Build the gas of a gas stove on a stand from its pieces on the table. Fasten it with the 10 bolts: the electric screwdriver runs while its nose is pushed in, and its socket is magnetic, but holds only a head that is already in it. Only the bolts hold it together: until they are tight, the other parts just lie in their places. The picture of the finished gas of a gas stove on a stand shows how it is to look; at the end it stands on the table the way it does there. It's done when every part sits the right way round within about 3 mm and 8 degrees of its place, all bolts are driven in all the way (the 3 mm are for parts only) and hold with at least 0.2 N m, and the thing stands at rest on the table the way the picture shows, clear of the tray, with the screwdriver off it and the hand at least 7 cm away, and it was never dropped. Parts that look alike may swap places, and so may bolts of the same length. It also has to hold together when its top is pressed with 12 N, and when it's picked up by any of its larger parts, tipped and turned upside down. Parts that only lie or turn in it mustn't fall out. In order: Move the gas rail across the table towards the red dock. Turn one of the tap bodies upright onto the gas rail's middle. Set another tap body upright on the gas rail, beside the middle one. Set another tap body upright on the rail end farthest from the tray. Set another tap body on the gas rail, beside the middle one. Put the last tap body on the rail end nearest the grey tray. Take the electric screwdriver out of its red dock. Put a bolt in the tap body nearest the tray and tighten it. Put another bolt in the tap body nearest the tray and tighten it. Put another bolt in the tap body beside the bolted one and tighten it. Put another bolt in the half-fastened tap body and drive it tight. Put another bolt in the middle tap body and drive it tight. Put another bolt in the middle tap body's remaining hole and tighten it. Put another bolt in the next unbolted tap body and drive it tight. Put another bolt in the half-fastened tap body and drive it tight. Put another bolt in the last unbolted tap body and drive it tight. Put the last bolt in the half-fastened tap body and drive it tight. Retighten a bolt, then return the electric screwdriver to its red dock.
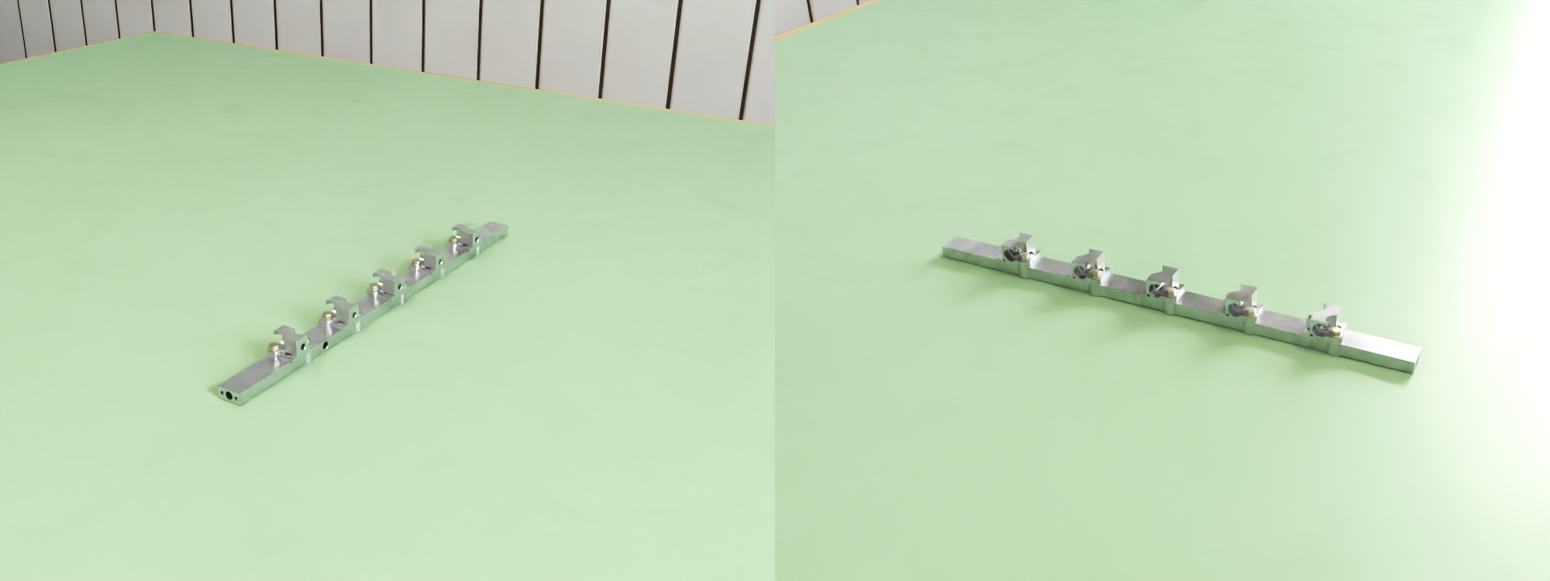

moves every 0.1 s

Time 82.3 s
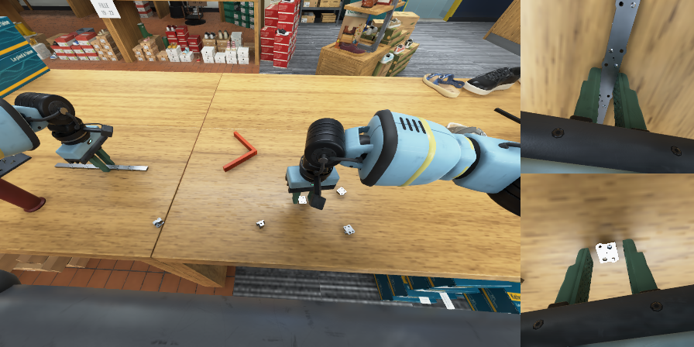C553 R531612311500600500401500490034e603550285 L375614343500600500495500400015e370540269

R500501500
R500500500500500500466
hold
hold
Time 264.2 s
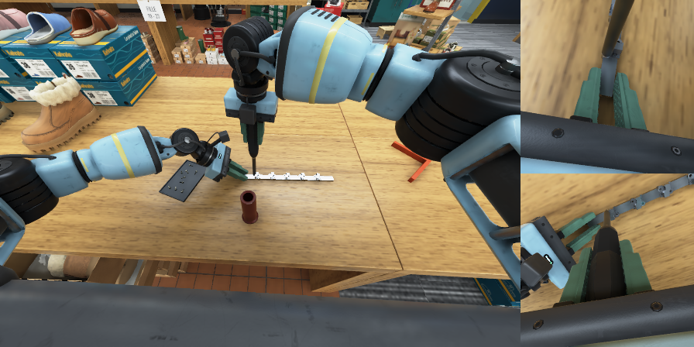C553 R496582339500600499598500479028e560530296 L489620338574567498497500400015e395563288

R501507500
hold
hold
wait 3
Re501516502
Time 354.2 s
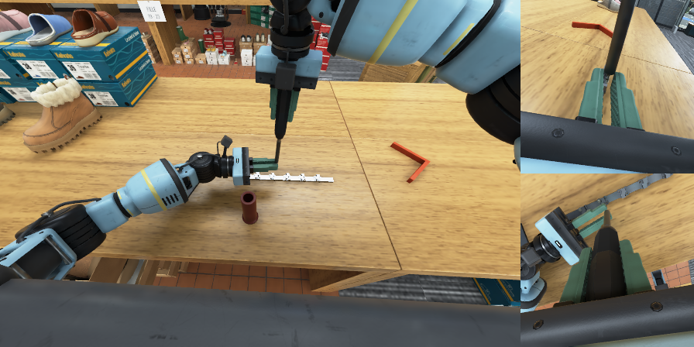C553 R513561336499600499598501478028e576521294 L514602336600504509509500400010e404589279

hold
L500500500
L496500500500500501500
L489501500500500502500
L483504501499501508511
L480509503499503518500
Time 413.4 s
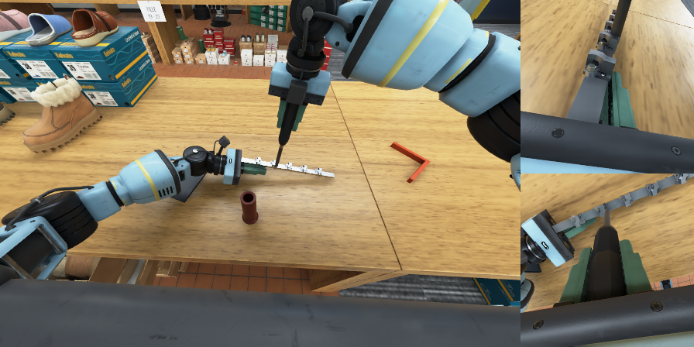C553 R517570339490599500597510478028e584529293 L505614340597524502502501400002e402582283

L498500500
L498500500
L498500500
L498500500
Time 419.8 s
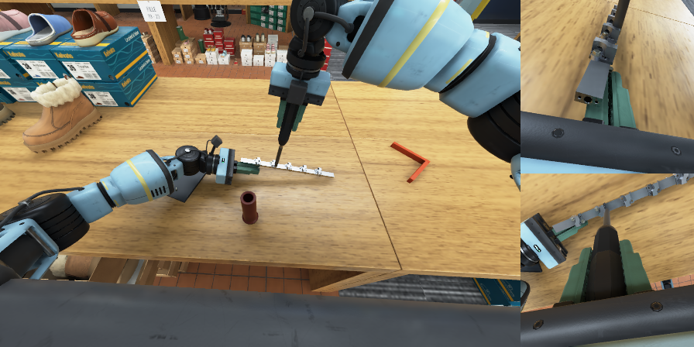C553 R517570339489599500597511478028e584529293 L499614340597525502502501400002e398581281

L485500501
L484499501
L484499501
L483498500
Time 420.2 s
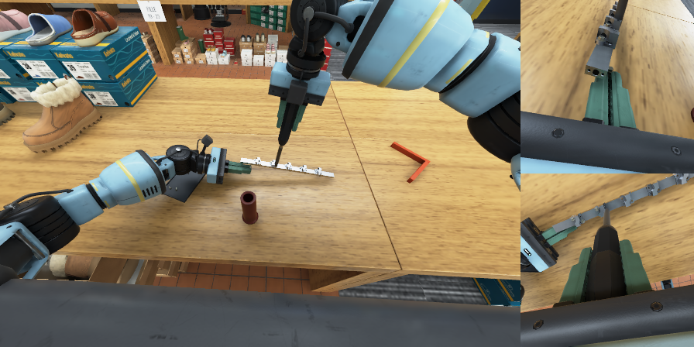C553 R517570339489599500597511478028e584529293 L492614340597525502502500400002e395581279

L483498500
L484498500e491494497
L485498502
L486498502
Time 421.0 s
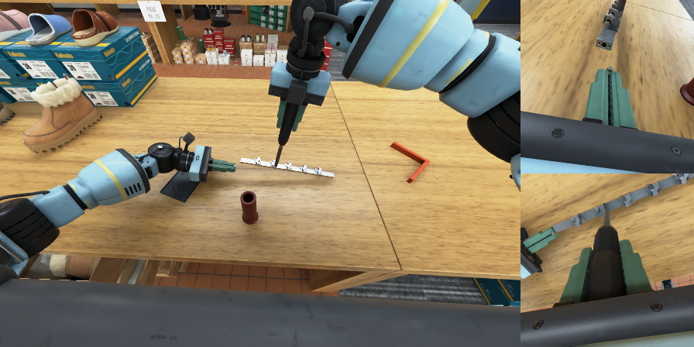C553 R517570339489599500597511478028e584529293 L480612341597525502502500400002e389578276

L496500500
hold
hold
hold
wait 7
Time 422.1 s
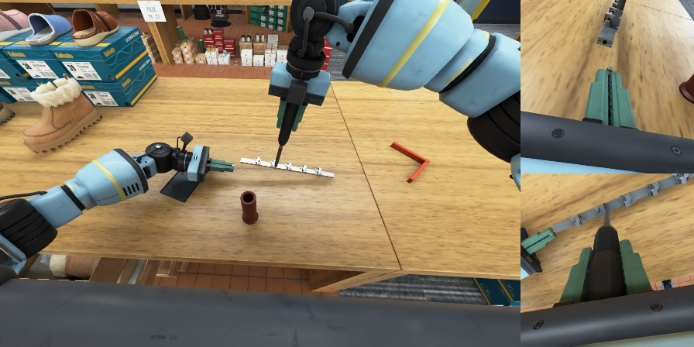C553 R517570339489599500597511478028e584529293 L479612341597525502502500400002e388578276

R500499500
R500500500
hold
R499501500
R499501500500500499500
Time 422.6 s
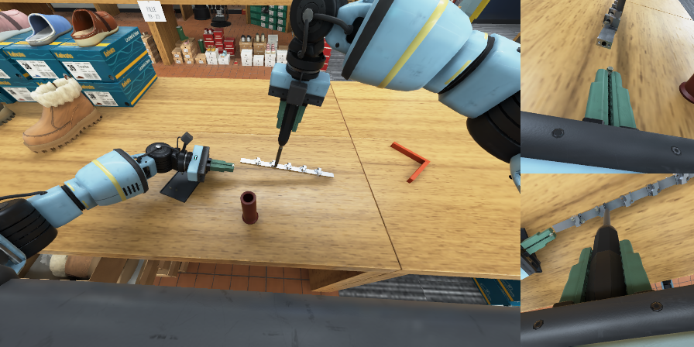C553 R517571339489599500597511478028e584530293 L479612341597525502502500400002e388578276

R499502499
R498502499500500499500
R498503499500500498500
R498503499
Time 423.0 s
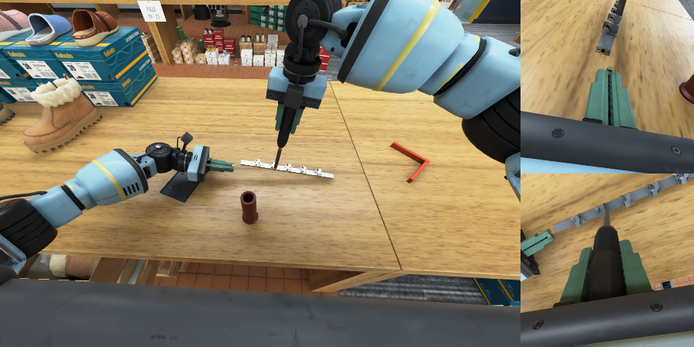C553 R516572339491600500597508478028e582530294 L479612341597525502502500400002e388578276

R498502499500500499500
R498503499500500499500
R498504500500500498500
R498505500500500498500
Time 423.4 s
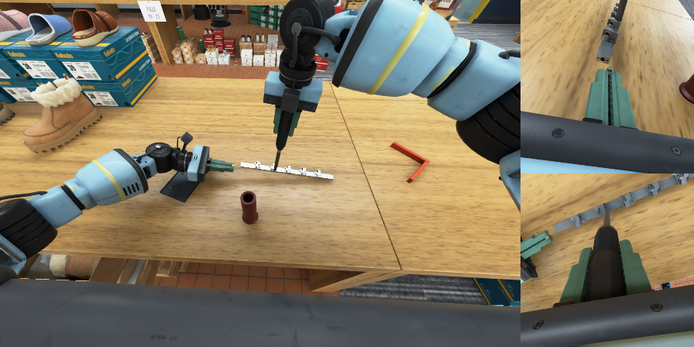C553 R515574339493600500597507478028e581530294 L479612341597525502502500400002e388578276

R497505500500500498500
R497504499
R497504499500500498500
R498504500
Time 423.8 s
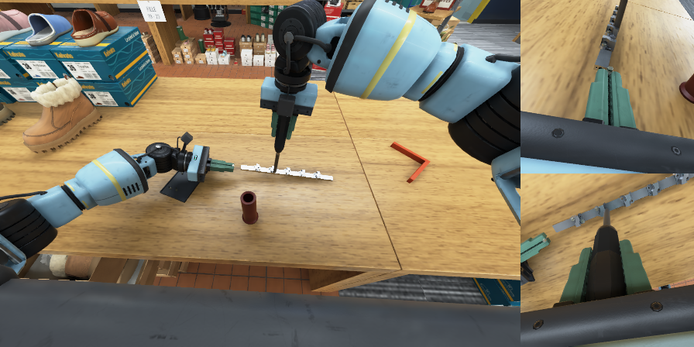C553 R514577339496600499597504478028e579531295 L479612341597525502502500400002e388578276

R498504500500500498500
R498503499
R498503499500500498500
R498503500
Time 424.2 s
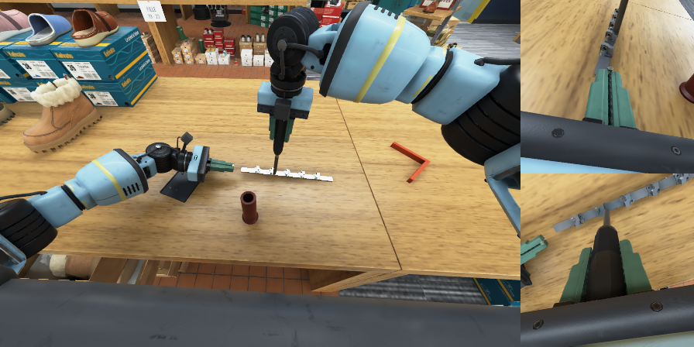C553 R513579339498600499598501478028e577532295 L479612341597525502502500400002e388578276

R498503500
R499502500
R500501499
R500501499
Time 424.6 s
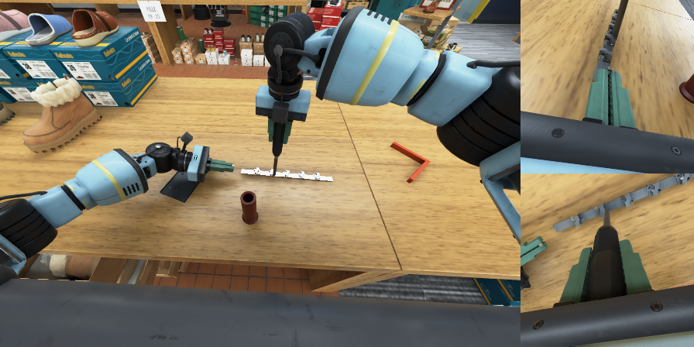C553 R513581338499600499598501478028e577532295 L479612341597525502502500400002e388578276

R500501499
hold
hold
hold
R500499500
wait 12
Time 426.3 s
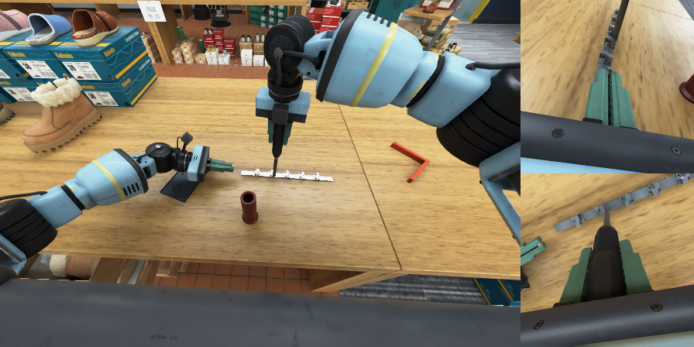C553 R513581338499600499598501478028e577533295 L479612341597525502502500400002e388578276

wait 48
L501500500
L506499500500501504500
R500500500 L513499501500501509500
L521498500500502513500
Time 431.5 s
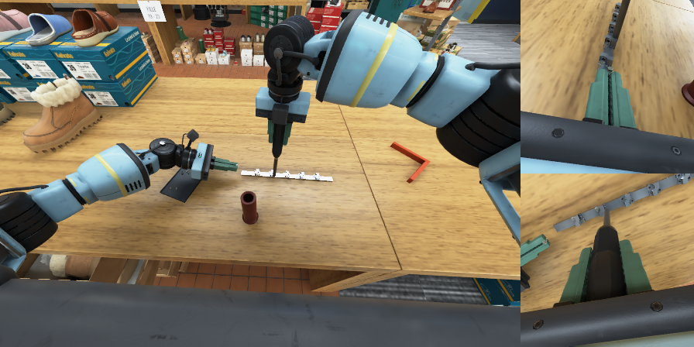C553 R513582338499600499598501478028e577533295 L483612341594533501501500400002e389575278

R500501500 L525498500500503516500
L526498500501503517500
R500500499 L526499500501503517500
L525502499500503517500
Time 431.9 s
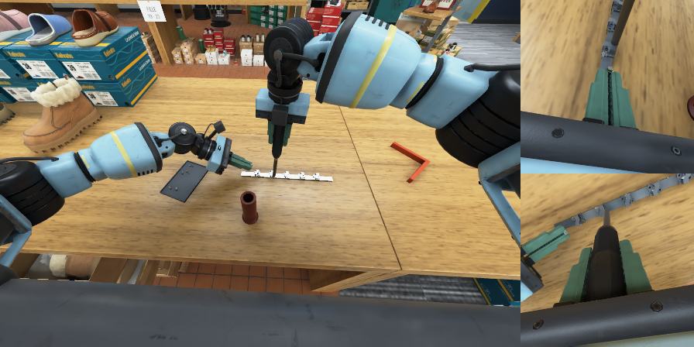C553 R513582338499600499598501478028e577533295 L495611341583555497496501400002e396565288

R500500500 L523506500500503517500e526473523
L515509500500502512500
L506508499500501506500
R500499500500500499500 L500505499
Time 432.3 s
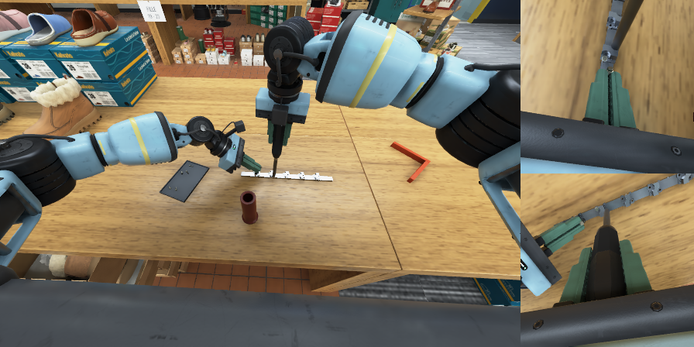C553 R513582338499600499598501478028e577533295 L500614341574567495493500400002e404558294

L500502500500500501500
L500501500
hold
hold
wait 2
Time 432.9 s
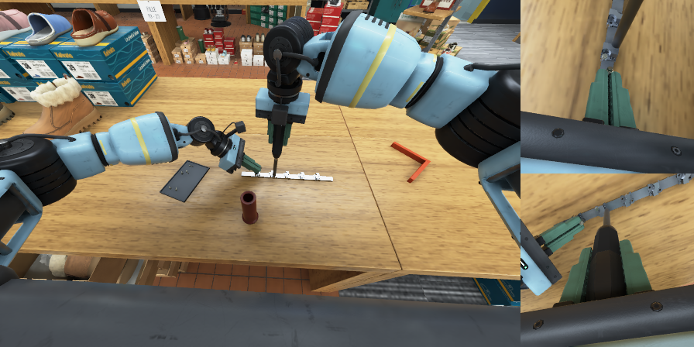C553 R513582338499600499598500478028e577533295 L500615341574568495493500400002e404557294

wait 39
L500501500
L500503500
L500504500
L500503500
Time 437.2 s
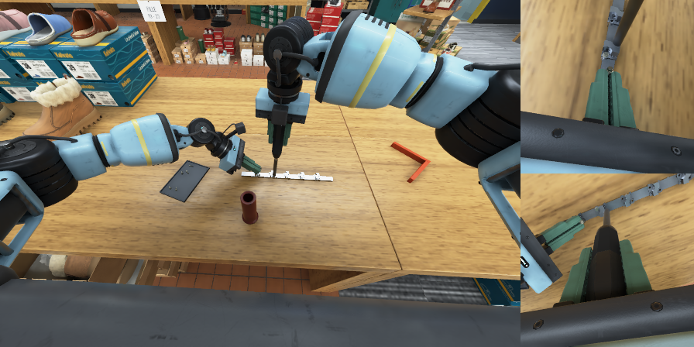C553 R513582338499600499598500478028e577533295 L500616341574568495493500400002e404558294

L501503500
hold
L501503499
L500500500
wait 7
L500500499
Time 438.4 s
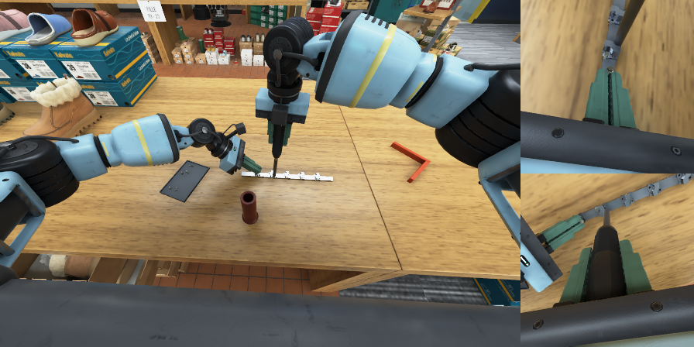C553 R513582338499600499598500478028e577533295 L500616341574568495493500400002e405558294

hold
R500498500
R500497500
R500495500
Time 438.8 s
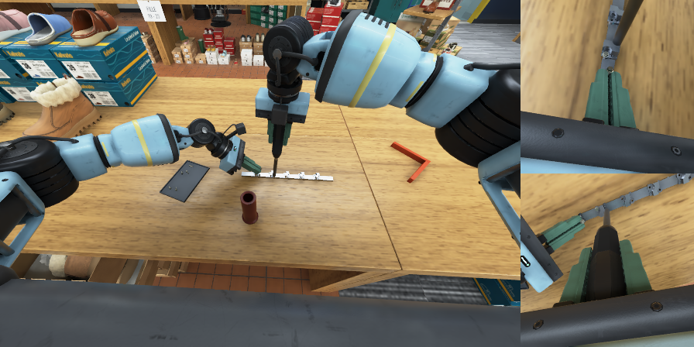C553 R513582338499600499598500478028e577533295 L500616341574567495493500400002e404558294

R500495500
R500495499
R500495499
R500495500
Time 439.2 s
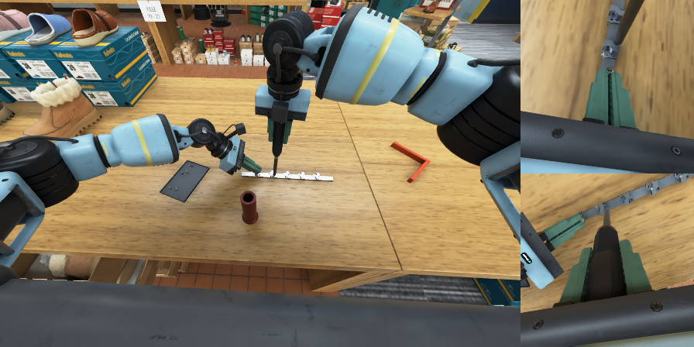C553 R513580338500600499598500478028e576532295 L500616341574568495493500400002e404558294

R500495500
R499495500
R499496500
R500497500
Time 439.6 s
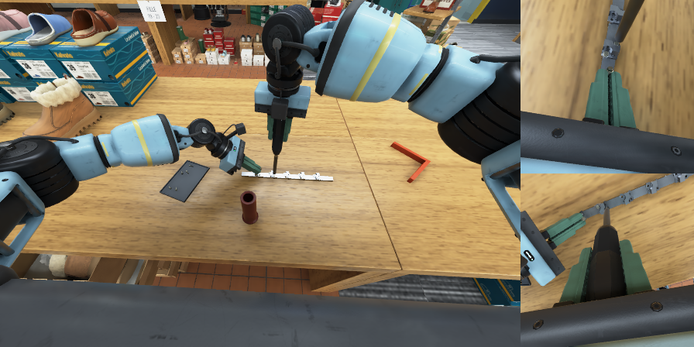C553 R512578338500600499598500478028e576531295 L500616341574568495493500400002e404558294

hold
R500499500
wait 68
R500496500
R500490500
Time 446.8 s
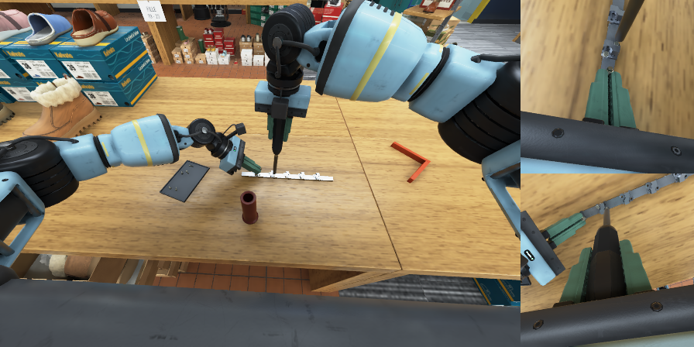C553 R512577338500600499598500478028e576531295 L500616341574568495493500400002e404558294

R500486500
R500484500
R500478499 L500495500500500499500
R500469499 L501487500500500497500
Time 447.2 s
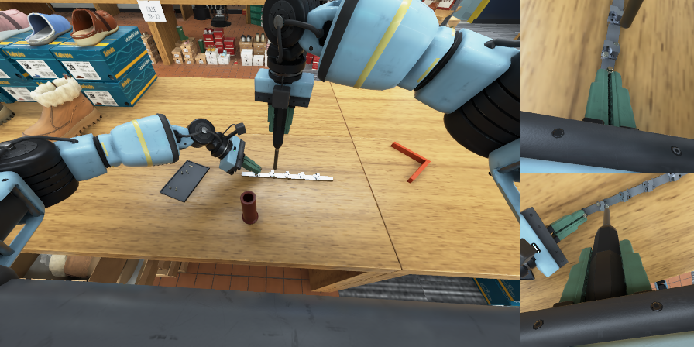C553 R513570338500600499598500478028e575527295 L500616341574567495493500400002e404558294

R507466501499500500500 L505479500500499491500
R518468504 L511474500499497482500
R523476506e513486495 L522477500499496476500
R520486505e512486494 L533484499500496473500e509542489
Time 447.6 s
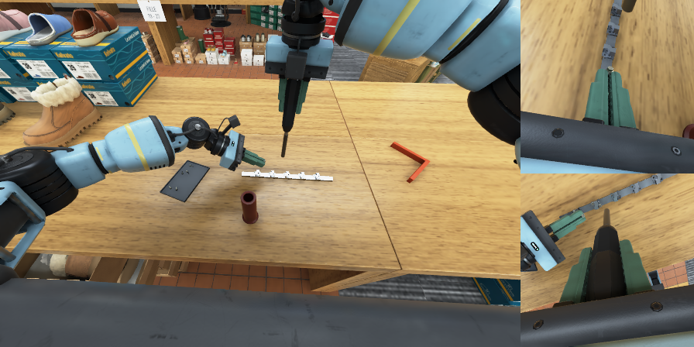C553 R518559339499600498598500478028e578521293 L504607341585552496496500400002e402564291

R513494503 L537489499500496473500
L533496498499496476500
L526491501500497483500
L518499499499498492500
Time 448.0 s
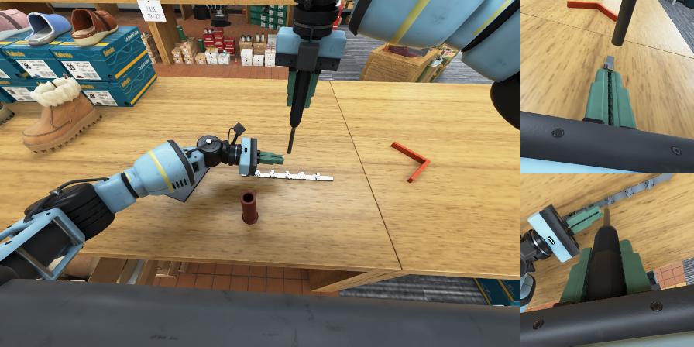C553 R522556340499600498598500478028e579518292 L520602341599516501501500400002e411582286

L510499499
R500500500500500501500 L504500499
hold
R500499500
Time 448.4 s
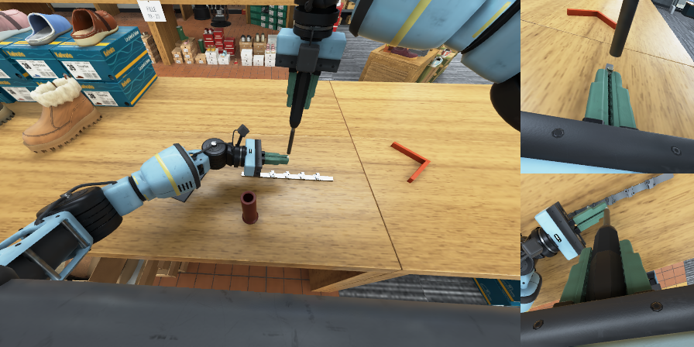C553 R522556340499600498598501478028e580519292 L522602340599514502502499400002e413583286

hold
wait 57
R500500500
R501503500
R501507500
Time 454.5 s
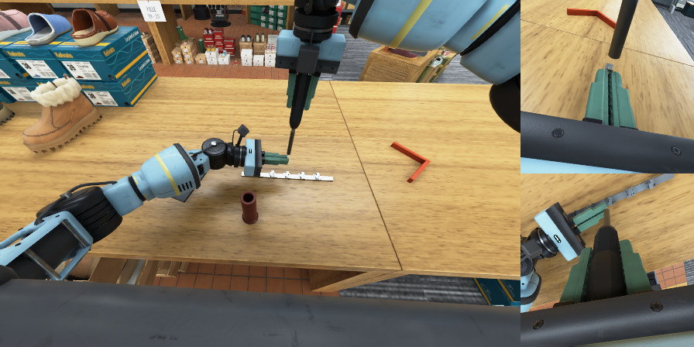C553 R522557340499600498598501478028e580519292 L522602340599514502502499400002e413583286

R501508500
R500507500
R500505500
R500505500
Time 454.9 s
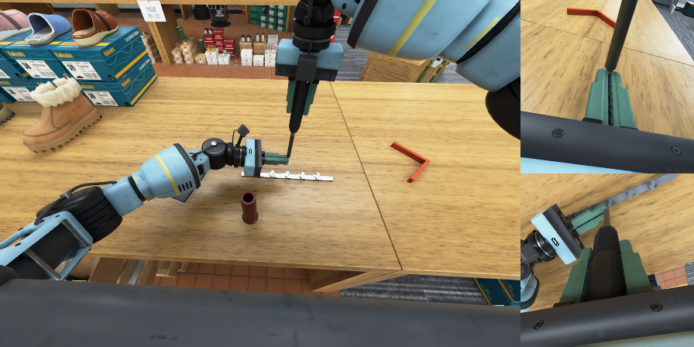C553 R522560340499600498598501478028e581521292 L522602340599515502502499400002e413583286

R500505500
R500506500
R500506500 L501497500501500497500
L501496501501500495500
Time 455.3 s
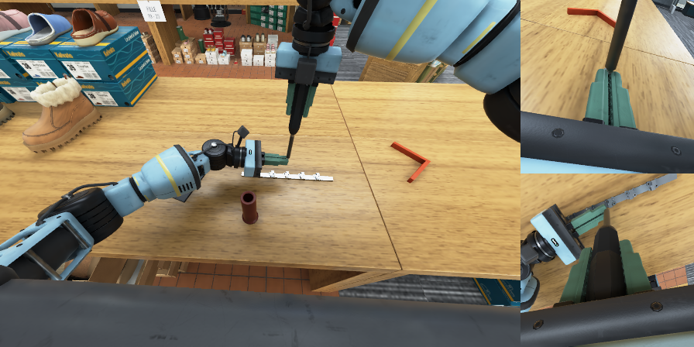C553 R522561340498600498598501478027e581521293 L522603340599513502502500400001e413584286

L502496500500500494500
L502496500500500494500
L501497500500500494500
L501497500500500495500
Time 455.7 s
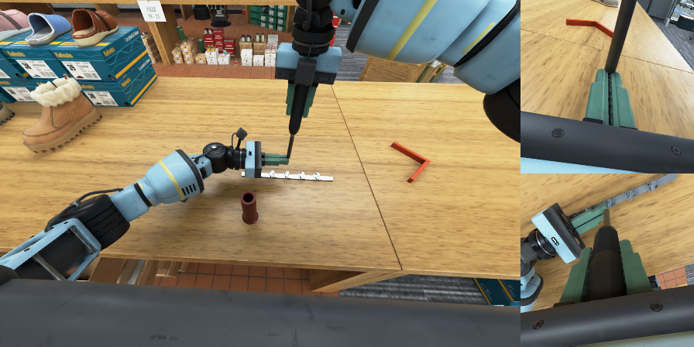C553 R522562340499600498598501478028e581522293 L523602341600506502502500400002e415588284

hold
L500497500500500498500
hold
hold
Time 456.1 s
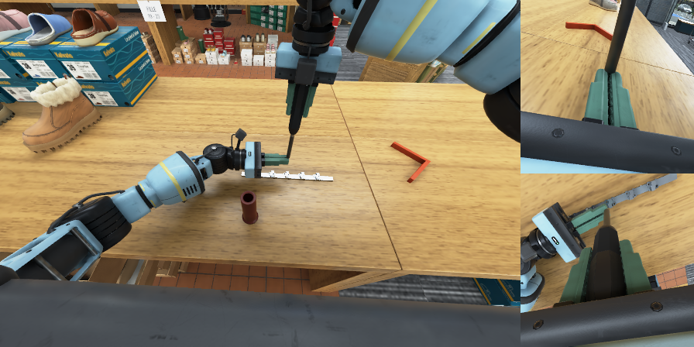C553 R522561340499600498598501478028e581522293 L523602341600504502502500400002e416589284

R500501500
R500498500
R500497500
hold
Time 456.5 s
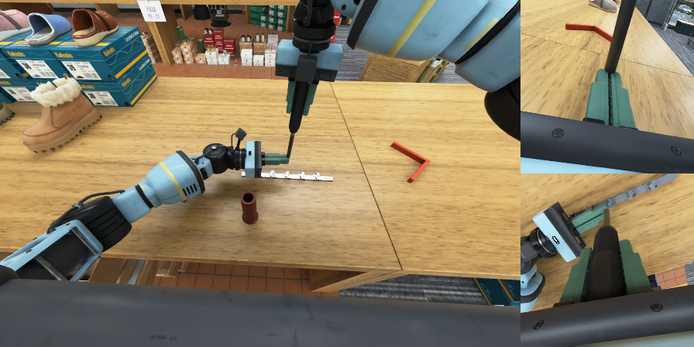C553 R522560341499600498598501478028e581521293 L523601341600504502502500400001e416589284

R500500500
hold
hold
hold
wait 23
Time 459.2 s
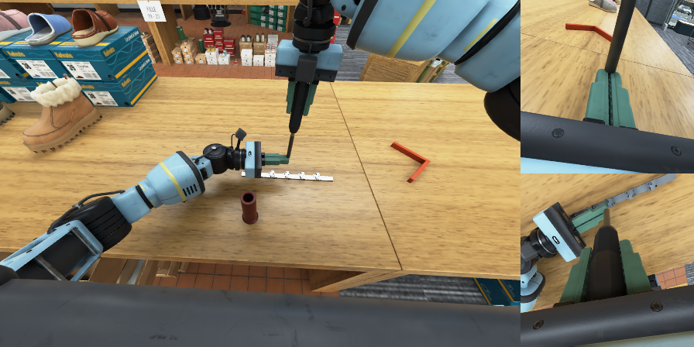C553 R522560341499600498598501478028e581521293 L523602341600504502502500400001e416589284

L500500500500500500514
L500500500500500500508
hold
hold
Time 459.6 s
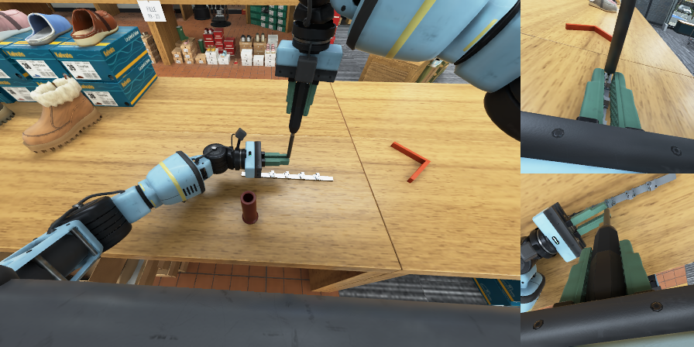C553 R522561341499600498598501478028e581521293 L523602341600504502502500400008e416589284

L499500499
L493501499500500502500
L487503499500501505516
L483508499501502513500
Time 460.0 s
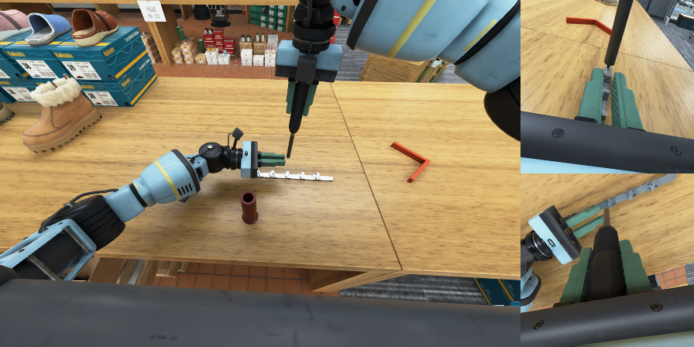C553 R522561341499600498598501478028e581521293 L519603340600510501501500400018e413587284

L483513499501503521521
L486517500501503525500
R500500499 L490520499501503527500e496454521
R500506499 L494521499500503527500
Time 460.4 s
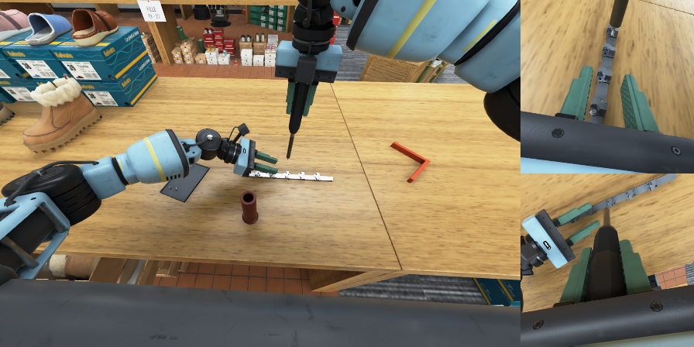C553 R522561341499600498598501478028e581521293 L514611340589546498497501400031e407571291

R500513500 L496520500500503525500
R499523500 L498519500500503520500
R498528501 L500514500501502513504
R498526500 L500512499500501507500
